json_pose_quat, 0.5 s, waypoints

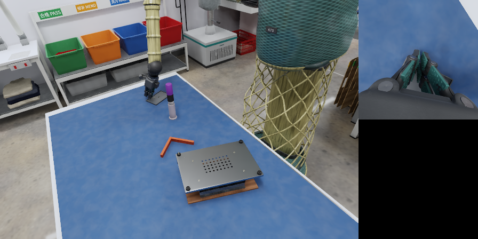R 642 -550 36, 18 -35 -92, -89 -45 0, 6. Base. Camera 1186 671 831, -42 -67 -61, -81 59 -9
{"arm": {"position": [0.642, -0.550, 0.036], "rotation": [0.103, 0.835, -0.513, 0.170], "gripper": 0.006}, "base": [0.000, 0.000, 0.000]}

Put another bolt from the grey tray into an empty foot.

{"arm": {"position": [0.642, -0.547, 0.235], "rotation": [0.109, 0.787, -0.599, 0.098], "gripper": 0.000}}
